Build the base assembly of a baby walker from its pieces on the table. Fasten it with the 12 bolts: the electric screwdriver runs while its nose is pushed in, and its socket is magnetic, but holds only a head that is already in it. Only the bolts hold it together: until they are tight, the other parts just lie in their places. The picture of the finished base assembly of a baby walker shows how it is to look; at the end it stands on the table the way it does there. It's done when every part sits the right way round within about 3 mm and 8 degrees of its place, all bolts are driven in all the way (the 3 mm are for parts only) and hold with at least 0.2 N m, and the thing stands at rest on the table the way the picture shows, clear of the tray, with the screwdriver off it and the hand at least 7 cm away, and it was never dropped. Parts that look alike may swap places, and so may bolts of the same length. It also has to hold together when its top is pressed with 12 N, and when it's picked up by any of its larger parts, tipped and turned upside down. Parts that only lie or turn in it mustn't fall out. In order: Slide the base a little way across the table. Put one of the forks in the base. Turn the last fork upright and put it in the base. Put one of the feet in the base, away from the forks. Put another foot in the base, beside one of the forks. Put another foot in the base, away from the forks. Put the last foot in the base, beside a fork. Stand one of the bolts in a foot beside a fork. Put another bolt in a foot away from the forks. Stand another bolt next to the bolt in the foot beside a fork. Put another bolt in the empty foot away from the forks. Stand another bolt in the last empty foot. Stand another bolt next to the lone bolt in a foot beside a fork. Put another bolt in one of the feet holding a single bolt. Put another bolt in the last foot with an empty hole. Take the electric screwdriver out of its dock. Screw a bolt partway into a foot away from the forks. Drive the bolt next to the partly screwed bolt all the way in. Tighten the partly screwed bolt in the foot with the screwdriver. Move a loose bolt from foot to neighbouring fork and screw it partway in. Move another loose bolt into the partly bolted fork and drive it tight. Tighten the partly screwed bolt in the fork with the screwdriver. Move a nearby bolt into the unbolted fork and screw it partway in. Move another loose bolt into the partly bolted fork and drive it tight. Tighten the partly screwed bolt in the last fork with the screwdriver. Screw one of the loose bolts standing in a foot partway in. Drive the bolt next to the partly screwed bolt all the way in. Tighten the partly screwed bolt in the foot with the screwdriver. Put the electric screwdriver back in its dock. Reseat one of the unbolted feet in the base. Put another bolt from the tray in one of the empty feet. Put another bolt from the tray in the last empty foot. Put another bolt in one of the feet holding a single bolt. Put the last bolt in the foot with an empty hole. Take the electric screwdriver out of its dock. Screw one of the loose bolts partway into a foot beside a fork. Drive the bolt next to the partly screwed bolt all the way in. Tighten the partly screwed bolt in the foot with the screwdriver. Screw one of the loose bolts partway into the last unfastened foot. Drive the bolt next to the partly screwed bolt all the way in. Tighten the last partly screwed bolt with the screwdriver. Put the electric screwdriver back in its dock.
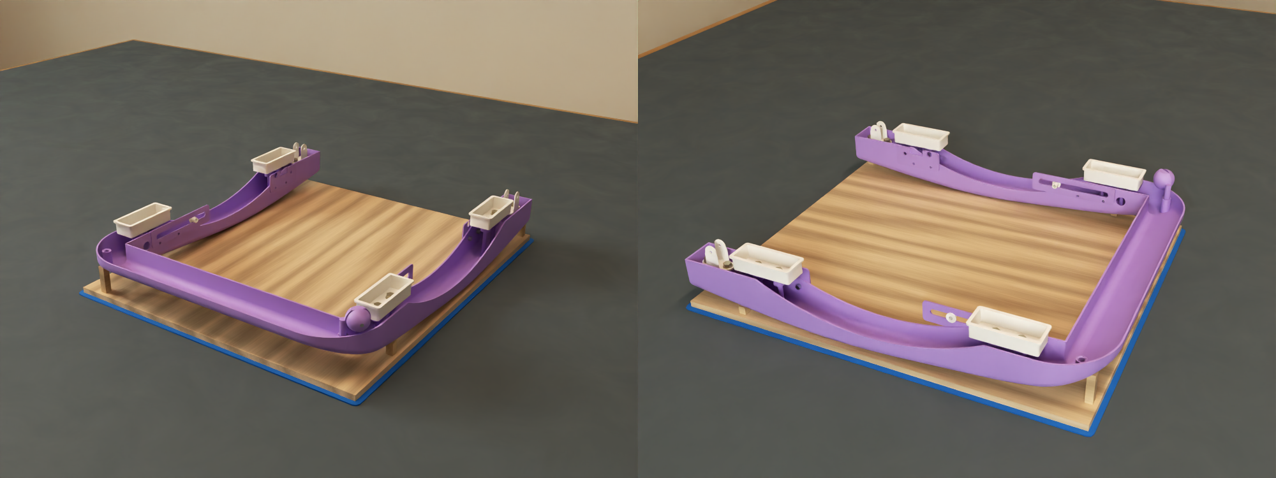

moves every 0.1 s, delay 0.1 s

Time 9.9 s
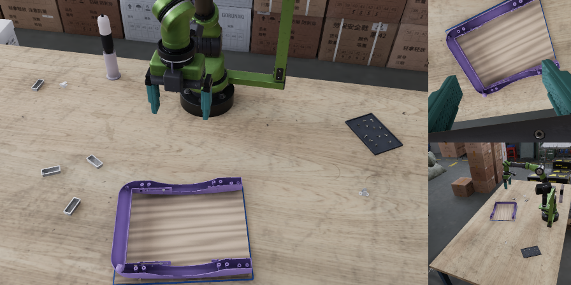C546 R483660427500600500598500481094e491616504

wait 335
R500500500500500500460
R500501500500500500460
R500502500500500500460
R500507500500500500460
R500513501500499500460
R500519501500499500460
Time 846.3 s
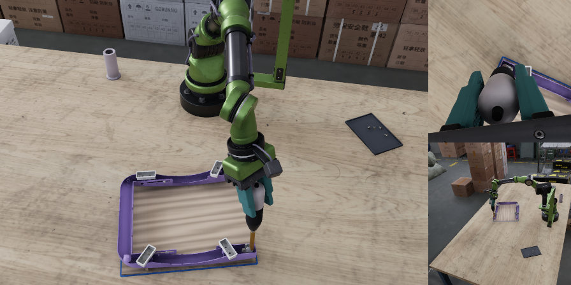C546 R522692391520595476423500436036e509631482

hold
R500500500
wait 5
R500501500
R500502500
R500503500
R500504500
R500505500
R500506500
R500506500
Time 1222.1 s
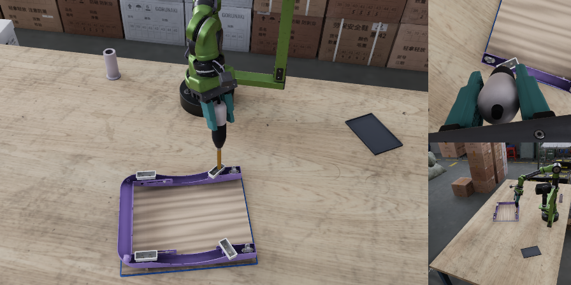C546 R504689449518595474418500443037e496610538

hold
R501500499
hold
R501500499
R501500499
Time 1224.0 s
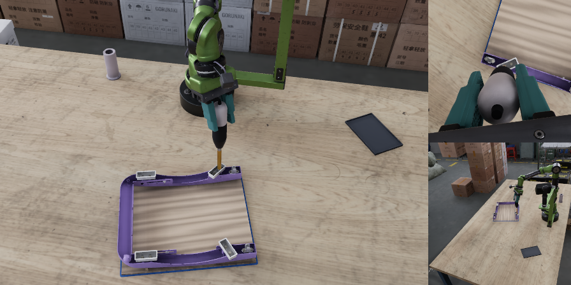C546 R504689448517595474418500443037e497610537

hold
R499501501
hold
hold
R500500500
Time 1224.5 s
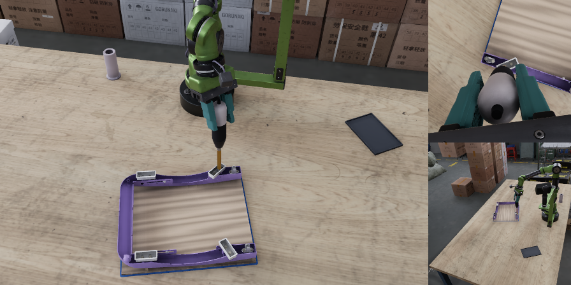C546 R504689449518595474418500443037e497610538

hold
hold
R500500500
hold
R500499500
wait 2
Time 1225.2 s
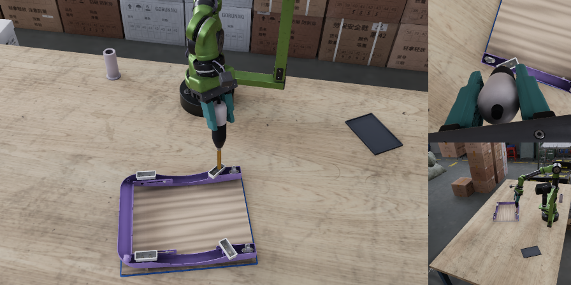C546 R504689449518595474418500443037e497610538

hold
R500498500
hold
hold
hold
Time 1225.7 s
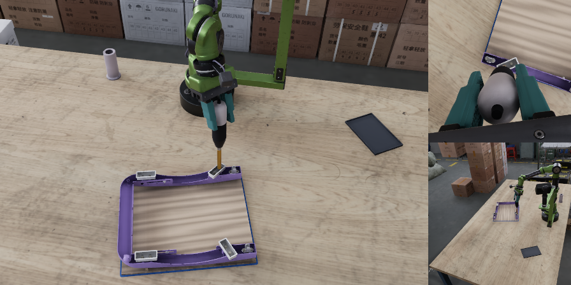C546 R504689449518595474418500443037e497610538

hold
hold
R500500500
hold
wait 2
R500500500
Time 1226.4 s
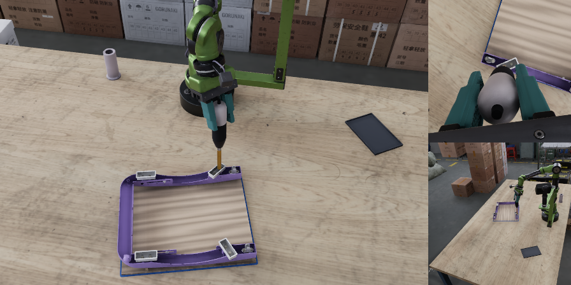C546 R504689449518595474418500443037e497610538

hold
hold
hold
hold
hold
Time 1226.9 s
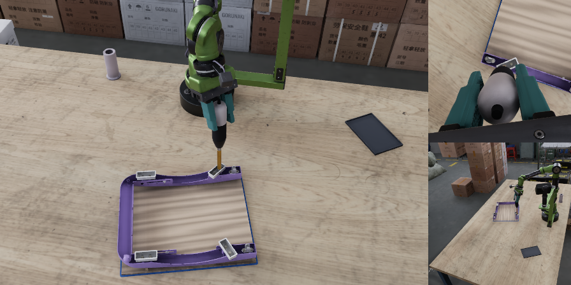C546 R504689449518595474418500443037e497610538

R501500499
hold
R501500499
hold
hold
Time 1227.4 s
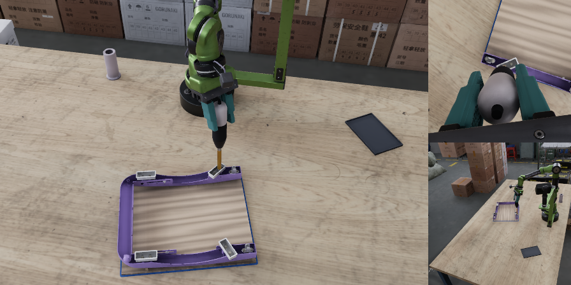C546 R504689449517595474418500443037e497610537

R501501499
hold
hold
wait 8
R500500500
hold
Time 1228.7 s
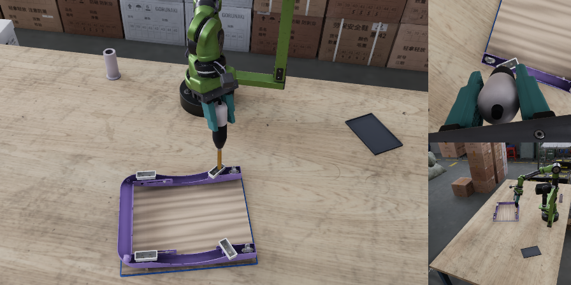C546 R504689448517595474418500443037e497610537

hold
hold
R501499499
hold
hold
hold
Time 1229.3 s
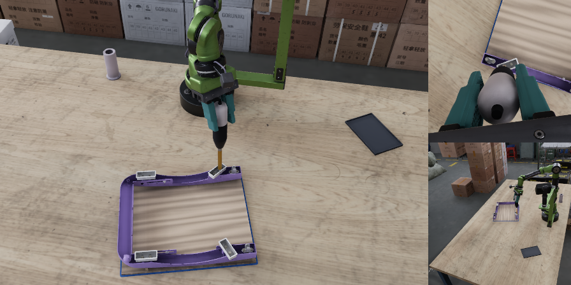C546 R504689448518595474418500443037e497610537

hold
R499499500
hold
hold
R500500500
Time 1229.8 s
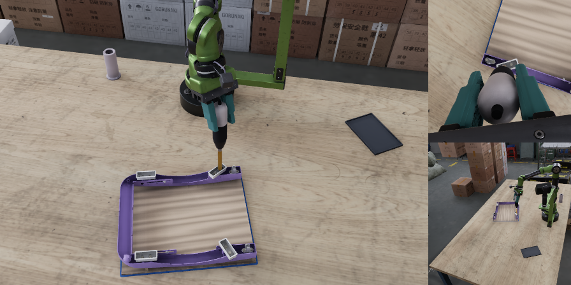C546 R504689448518595474418500443037e497610537

hold
hold
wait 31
R500500501
hold
R501499501
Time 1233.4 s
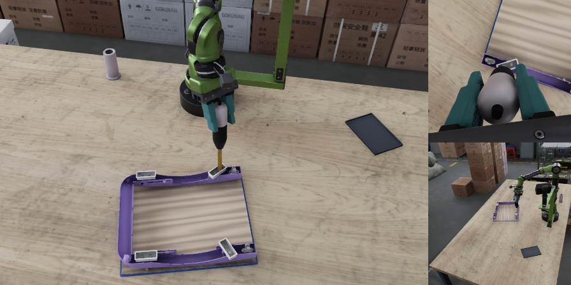C546 R504690448518595474418500443037e497610537

hold
R501500500
R500501500
hold
R500501501
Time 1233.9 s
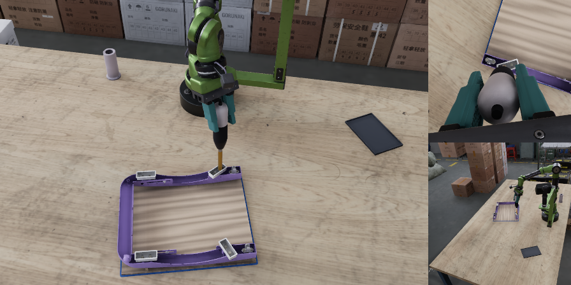C546 R505690449518595474418500443037e497610537

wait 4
R500501500
hold
hold
hold
R500501499
R500501498
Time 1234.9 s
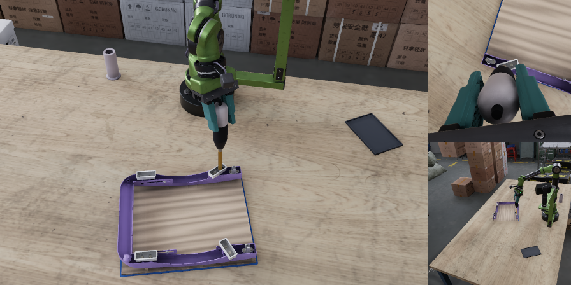C546 R504690449518595473418500443037e497610537

R500501498
R500501497
R500501497
hold
R500500498
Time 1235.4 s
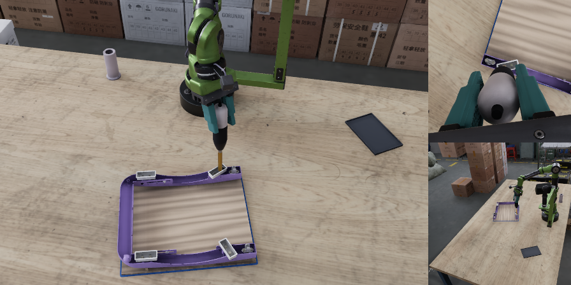C546 R504690448518595474418500443037e497610536

hold
R500500499
R501500501
hold
R500501501
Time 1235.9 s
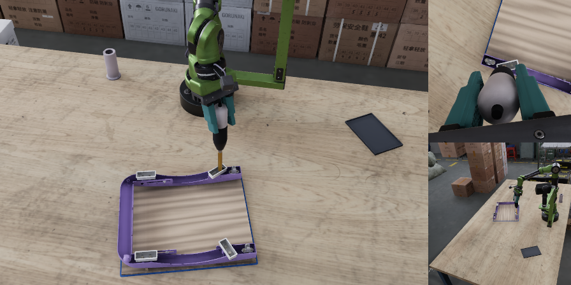C546 R504690448518595474418500443037e497610536

R500501501
hold
hold
hold
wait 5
R500502500
